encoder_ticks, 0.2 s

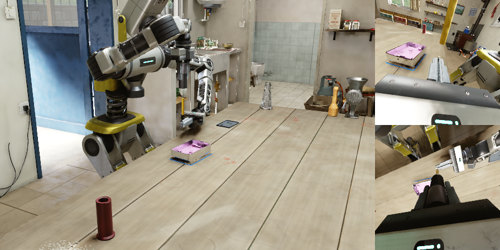R joints 117 -1 -82 106 -62 89 -63, 234 85 302, 0 1 -100, 14 99 1, 36. L joints 57 70 -116 119 11 41 -156, 232 91 86, 0 -100 -6, -100 0 -1, 2. Torso joints 373. Base. Camera 967 -1302 553, -44 85 -29, 89 46 1
3384,2033,1116,3257,1347,3056,1337,36,2691,2840,734,3398,2170,2511,278,2,373,0,0,2048

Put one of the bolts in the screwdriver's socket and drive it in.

3366,2033,1096,3282,1324,3034,1350,26,2691,2841,733,3399,2170,2509,278,4,373,0,0,2048
